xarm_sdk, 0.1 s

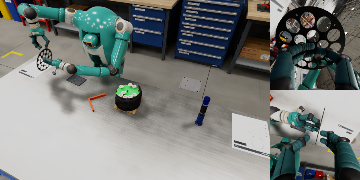R 411 -219 338, 0 0 -100, 35 -94 0, 27, tips 0 -23 146, 12 21 147, -12 21 146. L 423 -241 235, 10 -98 17, 60 20 78, 3, tips 0 11 129, 12 -9 130, -12 -9 130. Base. Camera 1238 871 1007, -68 -31 -67, -41 91 -1
right.set_servo_cartesian([410.7, -219.3, 337.8, -180.0, 0.0, 20.4])
right.set_gripper_position(181)
right.move_thumb(0.0, -22.6, 145.5)
right.move_index(11.5, 21.4, 146.5)
right.move_middle(-11.5, 21.3, 146.5)
left.set_servo_cartesian([423.2, -241.3, 234.7, 77.5, 37.3, -2.1])
left.set_gripper_position(18)
left.move_thumb(0.0, 10.7, 129.2)
left.move_index(11.5, -8.9, 130.1)
left.move_middle(-11.5, -9.3, 130.3)
base.move(0.0, 0.0, 0.0)

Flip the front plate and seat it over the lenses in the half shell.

right.set_servo_cartesian([408.4, -221.5, 344.8, -180.0, 0.0, 20.4])
right.move_thumb(0.0, -22.5, 145.9)
right.move_index(11.5, 20.7, 146.5)
right.move_middle(-11.5, 21.6, 146.5)
left.set_servo_cartesian([415.2, -225.9, 233.2, 80.5, 39.0, -0.8])
left.set_gripper_position(0)
left.move_thumb(0.0, 4.9, 126.7)
left.move_index(11.5, -2.7, 126.7)
left.move_middle(-11.5, -2.3, 126.3)
